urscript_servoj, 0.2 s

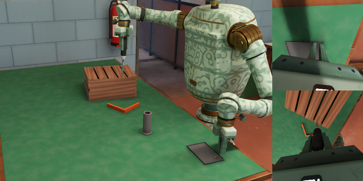R joints 97 65 -77 116 140 -127 -24, 420 -310 312, 0 0 -100, -87 -50 0, 31. L joints -12 27 21 120 84 -137 -146, 283 420 40, 0 0 -100, 26 97 0, 11. Torso joints 335. Base. Camera 1082 1272 741, -39 -84 -37, -91 42 2
servoj([1.6900, 1.1360, -1.3457, 2.0240, 2.4496, -2.2121, -0.4130]) # right
rq_move(183) # right
servoj([-0.2029, 0.4631, 0.3594, 2.0992, 1.4670, -2.3949, -2.5480]) # left
rq_move(230) # left
set_torso([0.335])
set_base([0.000, 0.000, 0.0000])

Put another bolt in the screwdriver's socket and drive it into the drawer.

servoj([1.6803, 1.1361, -1.3461, 2.0278, 2.4375, -2.2057, -0.4139]) # right
rq_move(254) # right
servoj([-0.2036, 0.4622, 0.3604, 2.0994, 1.4654, -2.3933, -2.5502]) # left
